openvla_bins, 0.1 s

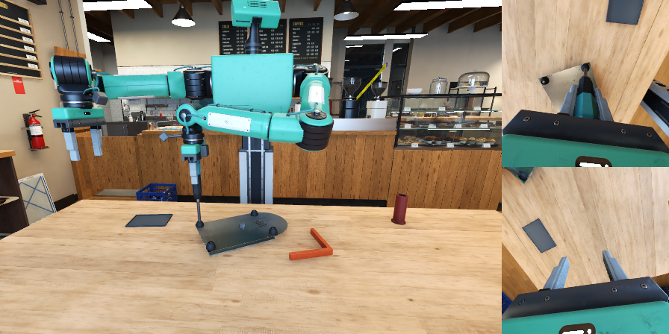R -444 -37 654, 1 97 24, -24 24 -94, 60. L -181 39 802, 1 97 26, 7 -26 96, 28. Base. Camera 431, -1 -97 -24

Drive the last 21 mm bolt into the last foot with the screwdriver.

128 128 128 128 128 128 139 128 128 128 128 128 128 0 128 128 128
